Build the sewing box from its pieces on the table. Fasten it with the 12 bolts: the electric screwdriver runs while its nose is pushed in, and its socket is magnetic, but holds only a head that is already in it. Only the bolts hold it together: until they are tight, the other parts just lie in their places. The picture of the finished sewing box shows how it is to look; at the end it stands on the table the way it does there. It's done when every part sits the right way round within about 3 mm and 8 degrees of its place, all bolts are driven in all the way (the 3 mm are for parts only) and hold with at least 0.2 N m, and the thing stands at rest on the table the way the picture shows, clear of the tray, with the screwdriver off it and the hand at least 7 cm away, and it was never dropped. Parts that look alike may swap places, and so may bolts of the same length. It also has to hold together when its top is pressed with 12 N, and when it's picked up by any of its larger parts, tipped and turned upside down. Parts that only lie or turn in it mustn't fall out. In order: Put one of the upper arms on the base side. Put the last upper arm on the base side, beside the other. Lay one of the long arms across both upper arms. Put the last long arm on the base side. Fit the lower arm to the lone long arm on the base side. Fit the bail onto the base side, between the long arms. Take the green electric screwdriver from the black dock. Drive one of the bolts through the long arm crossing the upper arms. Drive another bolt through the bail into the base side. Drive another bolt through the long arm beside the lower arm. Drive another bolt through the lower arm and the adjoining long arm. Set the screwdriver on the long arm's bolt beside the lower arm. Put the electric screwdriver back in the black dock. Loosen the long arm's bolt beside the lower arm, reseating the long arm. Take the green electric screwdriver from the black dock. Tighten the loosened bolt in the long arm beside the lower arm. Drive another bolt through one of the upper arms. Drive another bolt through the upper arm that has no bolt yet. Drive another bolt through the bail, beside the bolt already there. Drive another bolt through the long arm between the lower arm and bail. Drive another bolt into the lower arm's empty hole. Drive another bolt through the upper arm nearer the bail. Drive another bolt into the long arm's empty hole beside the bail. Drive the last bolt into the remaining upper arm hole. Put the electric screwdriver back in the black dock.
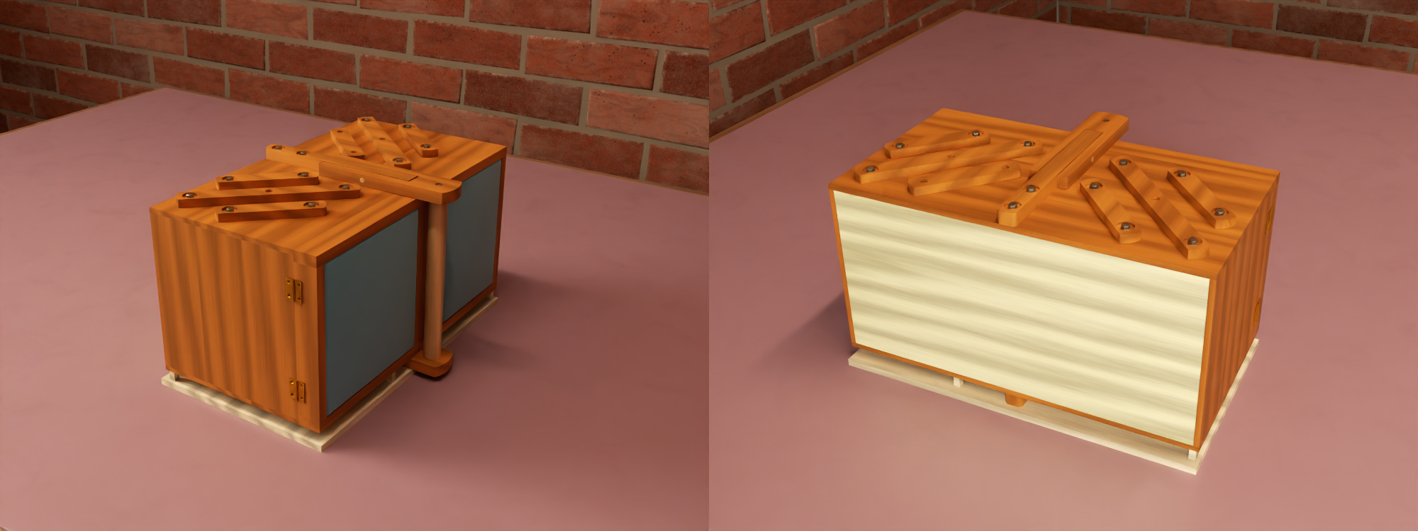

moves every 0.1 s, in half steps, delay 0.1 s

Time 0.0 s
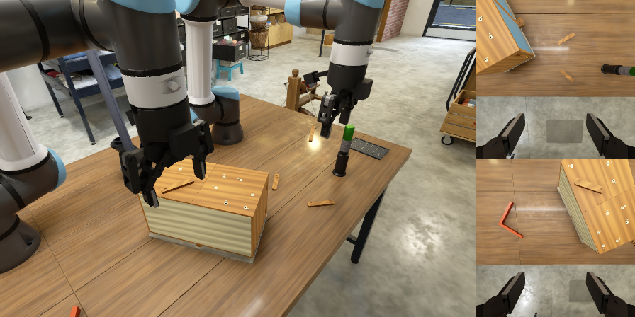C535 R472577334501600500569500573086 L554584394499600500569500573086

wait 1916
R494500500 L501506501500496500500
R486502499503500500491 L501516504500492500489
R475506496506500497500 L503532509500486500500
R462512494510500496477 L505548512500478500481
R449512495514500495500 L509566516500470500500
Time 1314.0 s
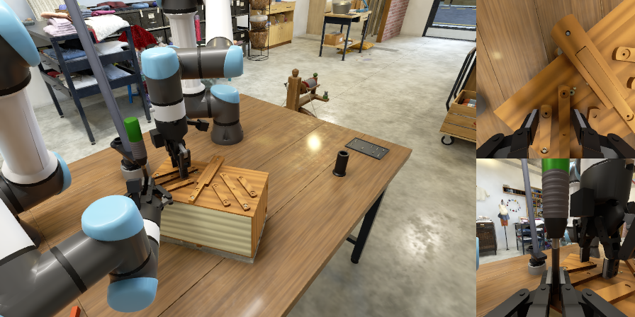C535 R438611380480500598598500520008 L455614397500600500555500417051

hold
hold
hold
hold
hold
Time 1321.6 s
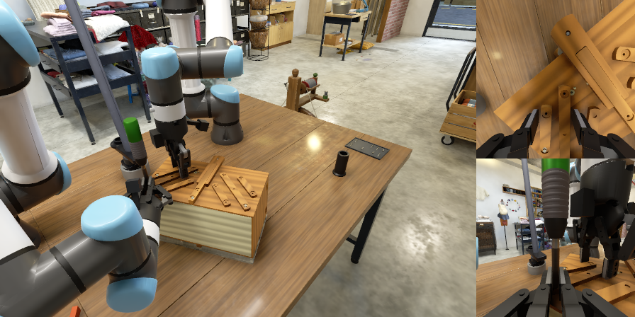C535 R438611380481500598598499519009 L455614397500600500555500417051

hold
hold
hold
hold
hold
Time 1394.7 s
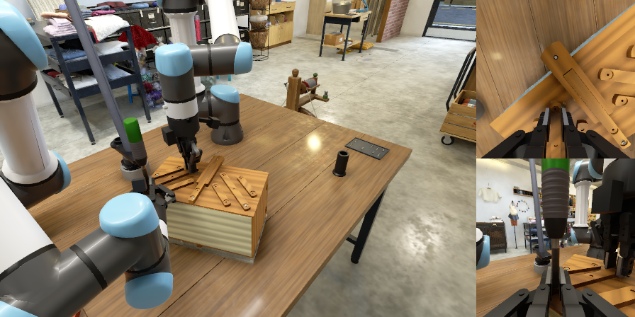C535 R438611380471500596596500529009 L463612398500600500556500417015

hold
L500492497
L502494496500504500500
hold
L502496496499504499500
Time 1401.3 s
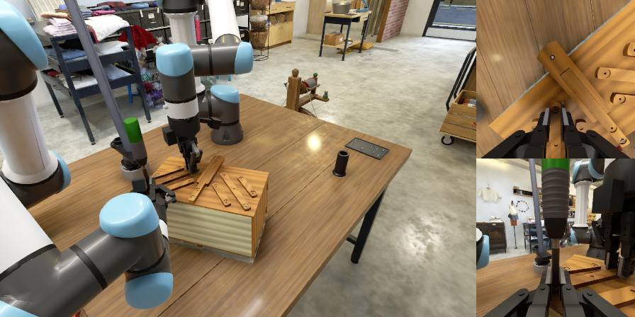C535 R438611380472500596596500528009 L463612397500600500554500416015

hold
hold
hold
hold
hold
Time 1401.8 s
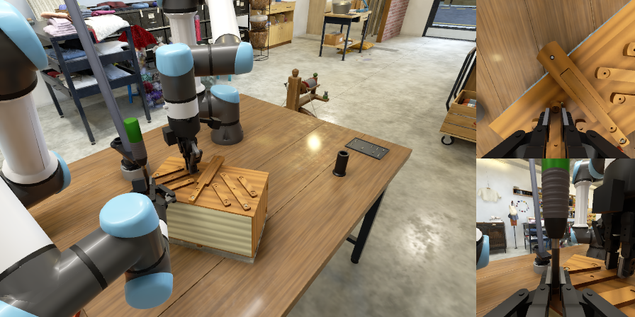C535 R438611380472500596596500528009 L463612397500600500554500416015

hold
hold
hold
hold
hold
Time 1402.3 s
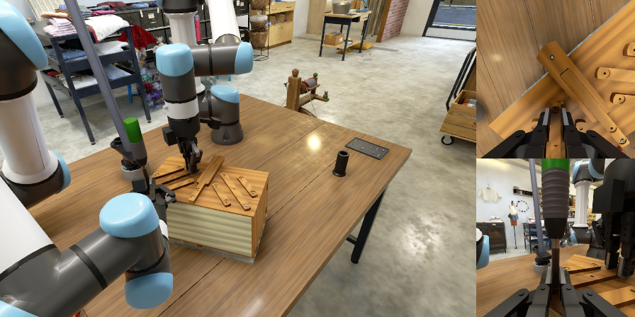C535 R438611380471500596596499529009 L463612397500600500554500416015

hold
L500504500
L499504501500498500500
hold
L499504501500496500500
L497504503
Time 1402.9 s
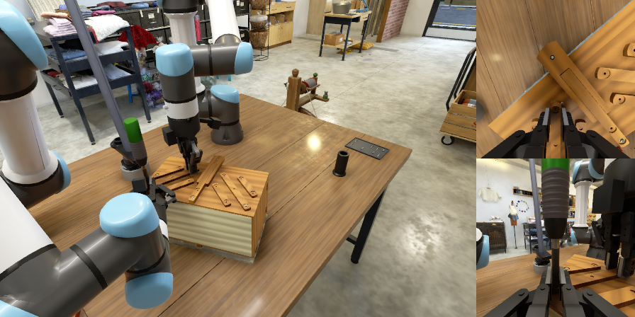C535 R438611380472500596596500528009 L463612397500600500554500416015

L496504504501496501500
L496504504501496501500
L496504504501496501500
hold
hold
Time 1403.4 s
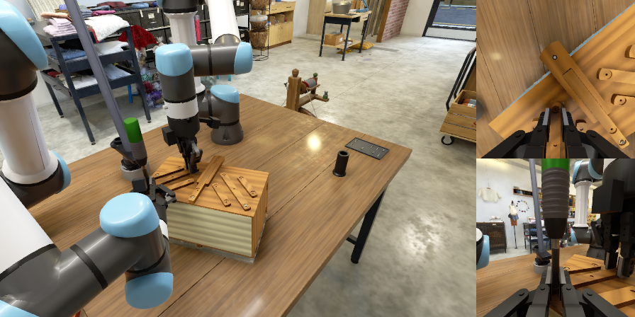C535 R438611380471500596596500529009 L463612397501600500556499417015

L497502503
hold
hold
L497502503500498500500
hold
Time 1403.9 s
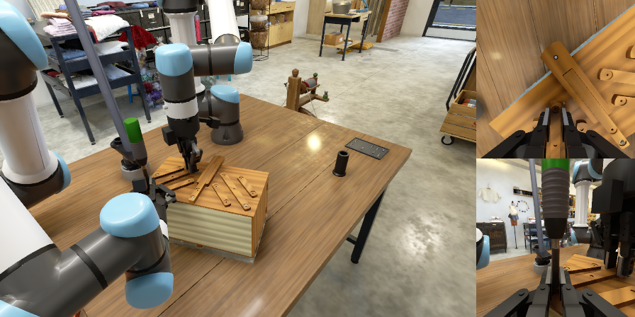C535 R438611380471500596596500529009 L463612398501600500556500417015

hold
hold
hold
hold
hold
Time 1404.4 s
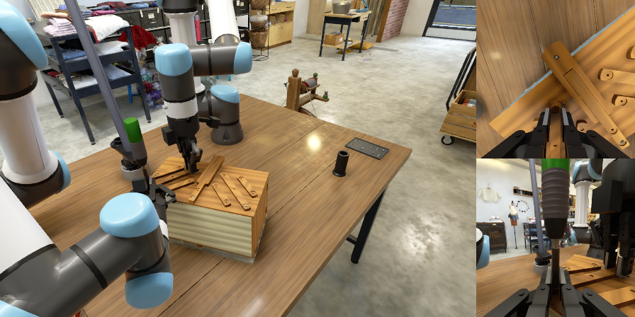C535 R438611380471500596596500529009 L463612398501600500557499418015

hold
L499502501501500501500
L500502500501502501500
hold
L501502499500504500500
hold
L502502496500504500500
hold
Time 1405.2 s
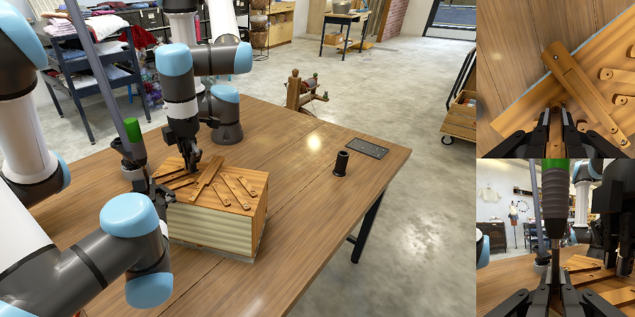C535 R438611380471500596596500529009 L463612398500600500556500417015

L504502496500504500500
L503502497
hold
hold
hold
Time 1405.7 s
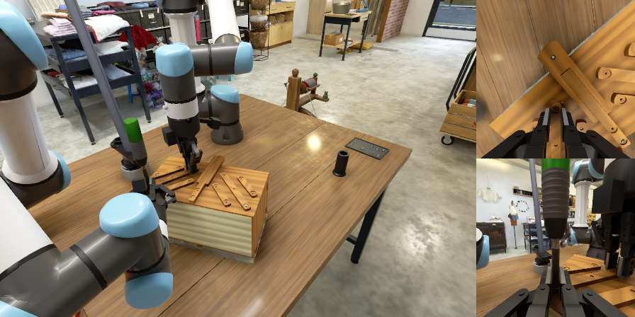C535 R438611380472500596596500528009 L463612397500600500554500416015

hold
hold
hold
hold
hold
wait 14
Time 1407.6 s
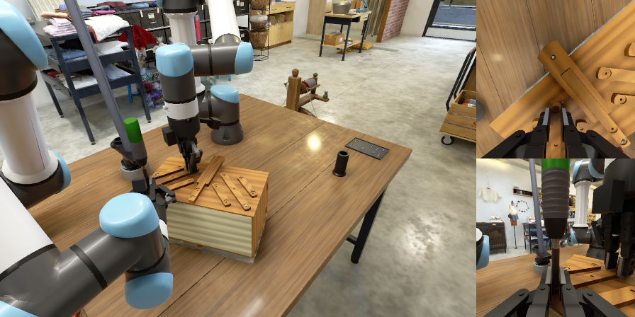C535 R438611380472500596596500528009 L463612397500600500554500416015

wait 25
L500502500
L499502501499498499500
L497500503
L497500503500496500500
hold
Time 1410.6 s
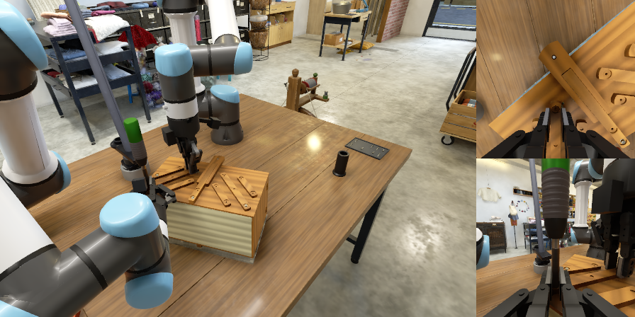C535 R438611380471500596596499529009 L463612397501600500555500417015

hold
hold
hold
hold
hold
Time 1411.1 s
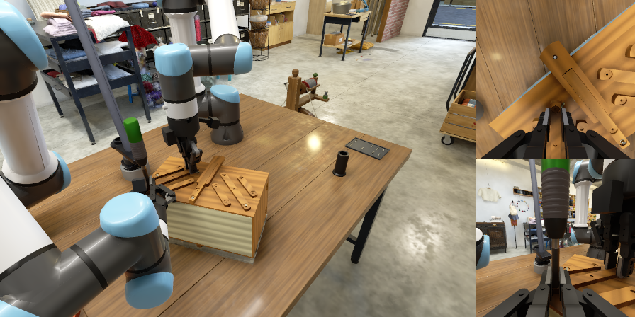C535 R438611380471500596596500529009 L463612397501600500556500417015

hold
hold
hold
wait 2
L499500501500498500514
L499500501500498500506
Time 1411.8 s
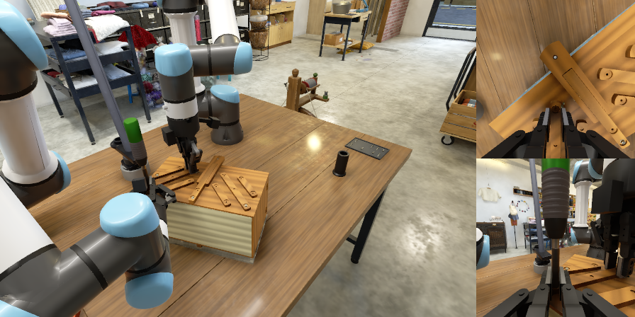C535 R438611380471500596596500529009 L463612397501600500556500417015

hold
L499502501
hold
hold
hold
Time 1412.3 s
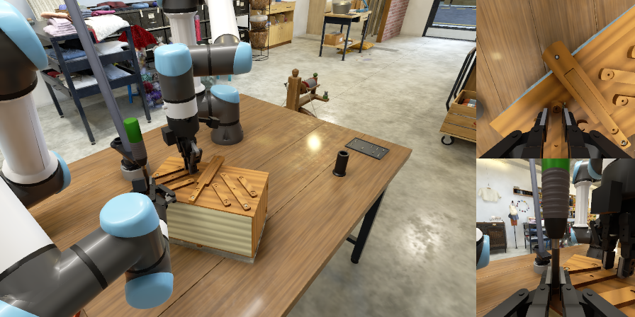C535 R438611380471500596596500529009 L463612398501600500556500417021

L501502499500502500500
L501504499
hold
hold
hold
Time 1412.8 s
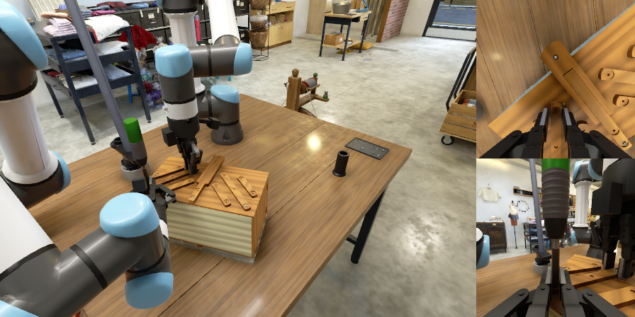C535 R438611380471500596596500529009 L463613398501600500556500417021

hold
hold
hold
hold
hold
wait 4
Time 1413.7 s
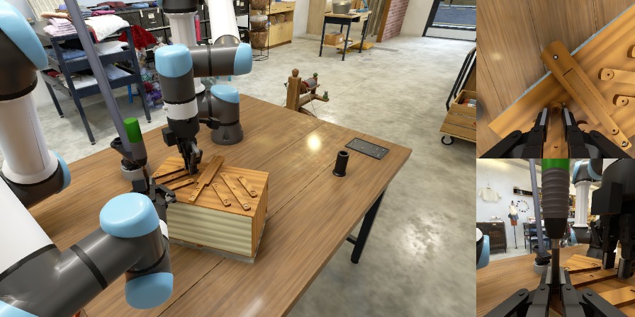C535 R438611380471500596596500529009 L463613398501600500556500417021

L500500500500500500479
hold
hold
L500500500
hold
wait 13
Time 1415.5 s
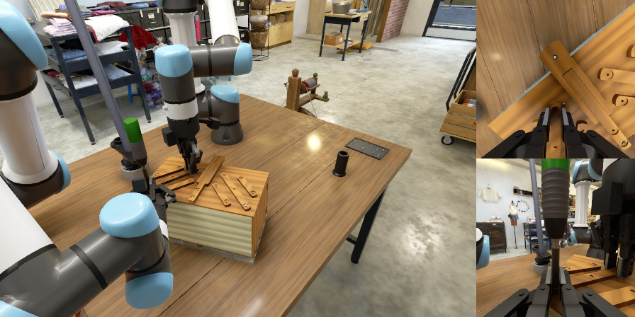C535 R438611380471500596596500529009 L463613397501600500556499417015

L500500500501502501500
L501500499
L501500499500504500500
hold
L501498499
hold
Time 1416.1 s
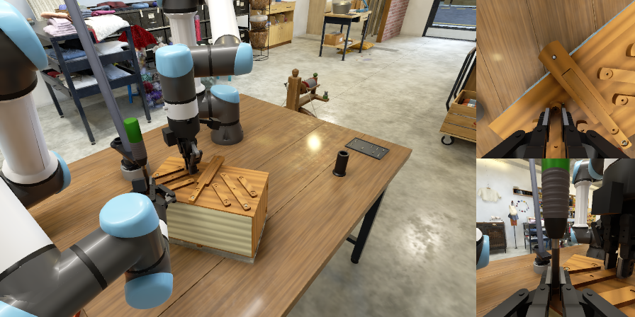C535 R438611380472500596596500528009 L463613397500600500555500416015

hold
hold
hold
hold
hold
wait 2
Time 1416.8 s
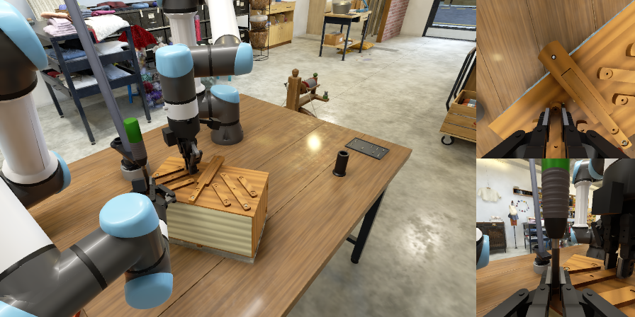C535 R438611380472500596596500528009 L463613397500600500554500416015

hold
hold
L500500500500500500500
L500500500500498500500
L499500501
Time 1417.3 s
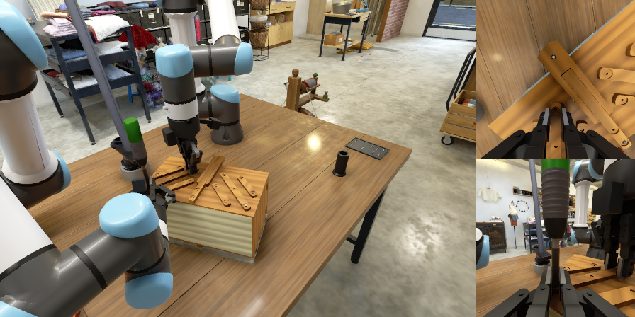C535 R438611380472500596596500528009 L463613397500600500554500416015

L497500503500496500500
L496500504
L496500504500496500500
L496500504500496500500
L497498503
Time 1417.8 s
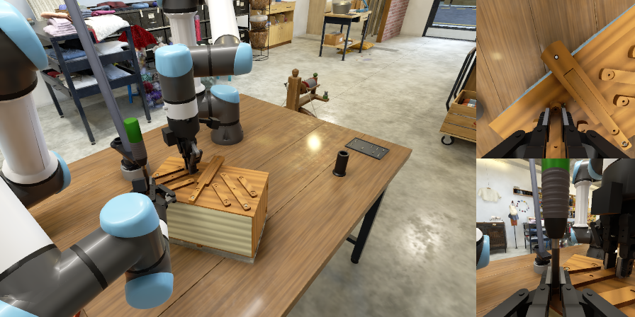C535 R438611380471500596596500529009 L463613398501600500557500418015

hold
hold
hold
hold
hold
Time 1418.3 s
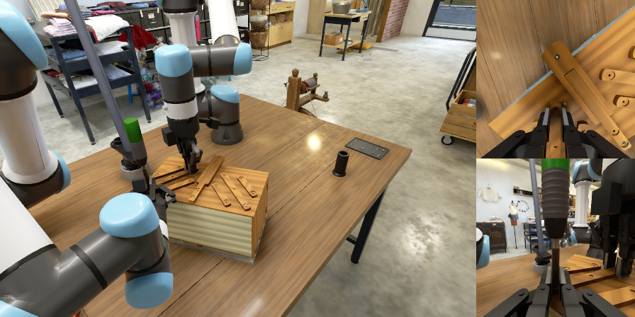C535 R438611380471500596596500529009 L463613398501600500557499418015

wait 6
L499498501
L500498500501502501500
hold
L501500499500504500500
hold
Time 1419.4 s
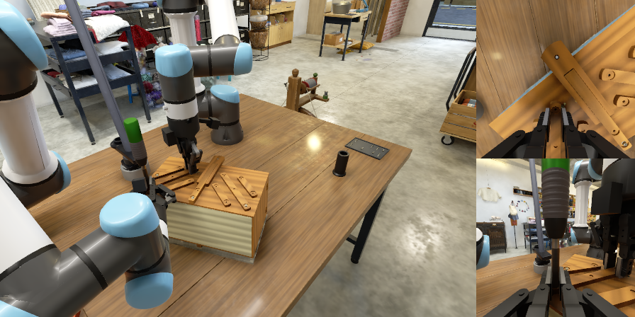C535 R438611380471500596596500529009 L463613398500600500556500417015

L503500497500504500500
hold
L504500496500504500500
hold
hold
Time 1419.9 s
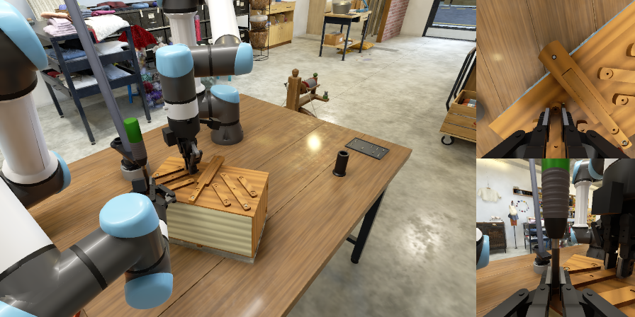C535 R438611380472500596596500528009 L463613397500600500554500416015

L501500499
hold
hold
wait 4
R500500500500500500514
hold
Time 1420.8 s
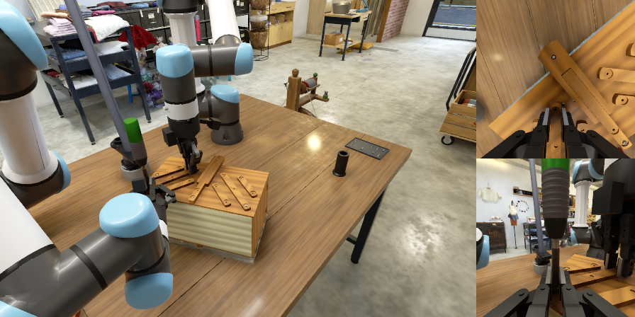C535 R438611380472500596596500528015 L463613397500600500554500416015

R500500500500500500495
hold
hold
hold
R500500500500504500500
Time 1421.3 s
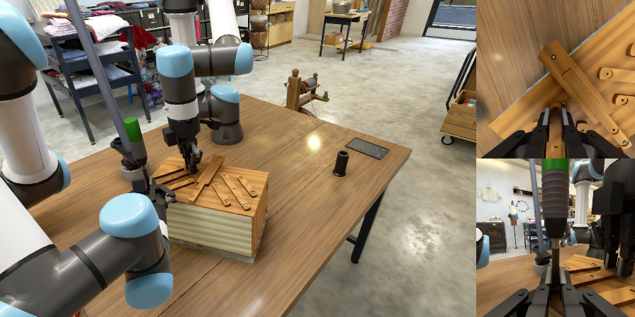C535 R438611380472500596596500528010 L463613397500600500554500416015

R500500500500508500500
R500500500500516500500
R500500500500526500500
R500500500500530500500
R499500499500532500500
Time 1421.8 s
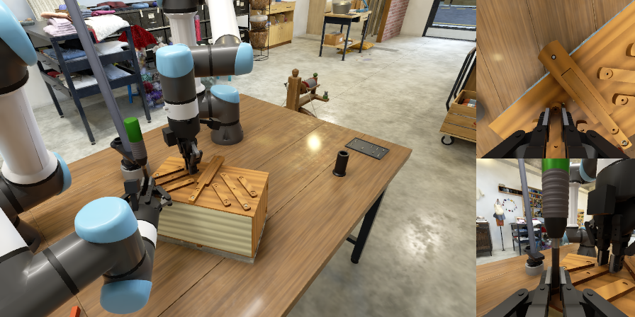C535 R438611380487500599599500513010 L463613397500600500554500416015

R499500499500534500500
R500500500500534500500
R500500500499534499500
R500500500497534500500
R500498500499534501500
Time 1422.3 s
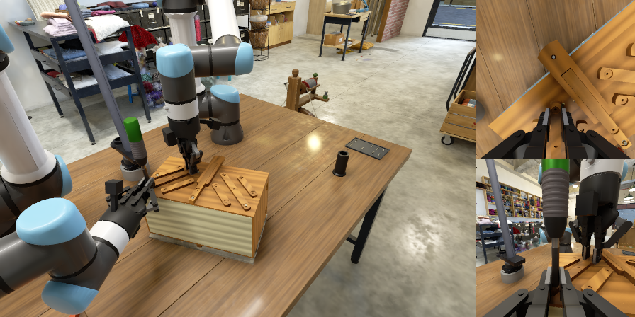C535 R438611380523500597597500477010 L463613397500600500554500416015

R500498500500534500500
R500500500500532500500
R500500500500530500500
R500500500500526500500 L501500499
R497500500500518500500
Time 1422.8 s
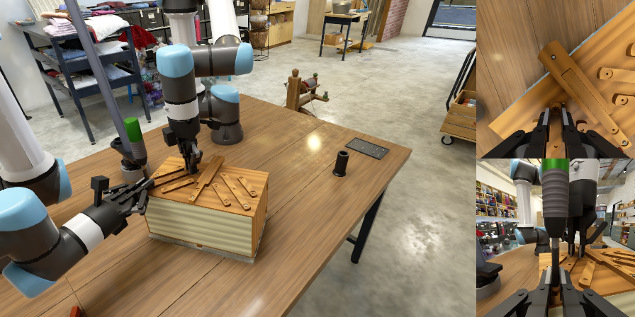C535 R438611380551500586586500449010 L463613397500600500554500416015

R499498499499512499500
hold
R500500500
hold
R500500500500498500495
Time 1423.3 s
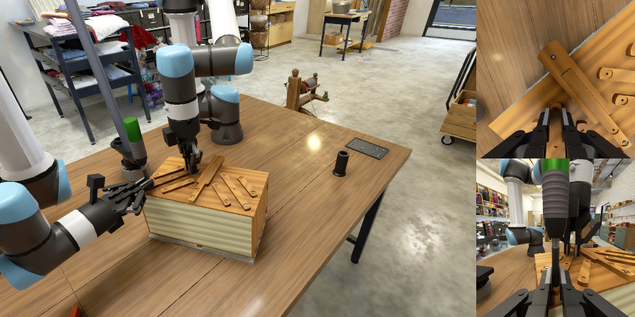C535 R438611380556500583583499444010 L463613397500600500554500416015

R500500500500500500495
R500500500500500500495
hold
hold
hold
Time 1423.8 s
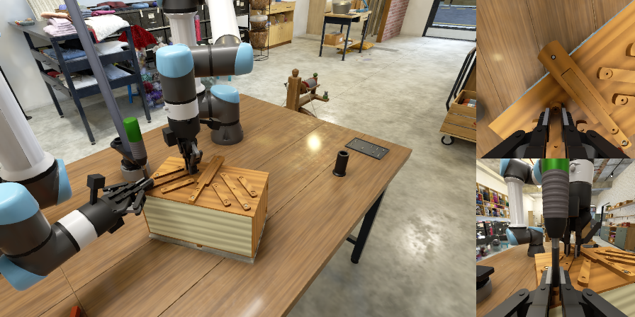C535 R438611380555500583583499445009 L463613397500600500554500416015

hold
hold
hold
hold
hold
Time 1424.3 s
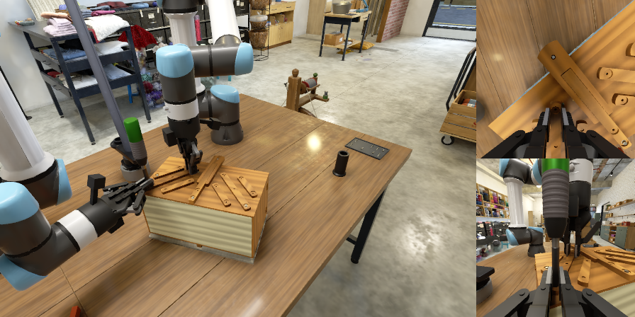C535 R438611380555500583583500445009 L463613397500600500554500416015

hold
hold
hold
hold
hold
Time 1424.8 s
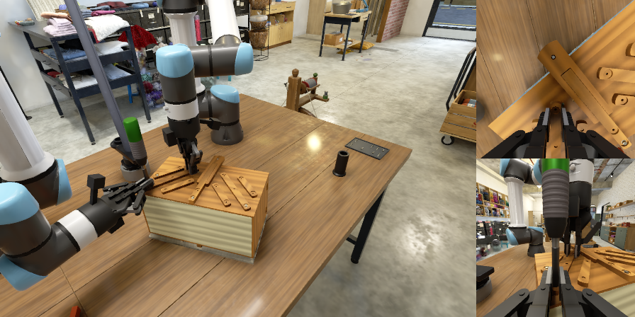C535 R438611380555500583583499445009 L463613397500600500554500416015

R500500500500498500500 L501498499499502499500
R500498500501494501500 L501496499
R499500501500494500500 L499494501500498500500
R499500501501494501500 L496494504500494500500
R499500499501492501500 L495494507500492500500
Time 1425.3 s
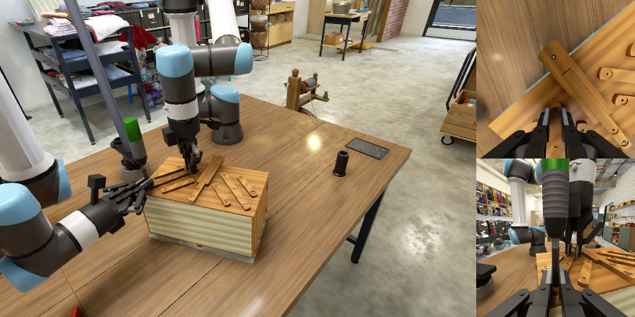C535 R438611380553500585585499447008 L463613397500600500555500417015

R499498499501494501500 L497496506500494500500
R500498500501496501500 L498498504
R500500500501494501500 L498502504
R500500500500494500500 L501502499500502500500
R500500500500494500500 L504502496501506499500
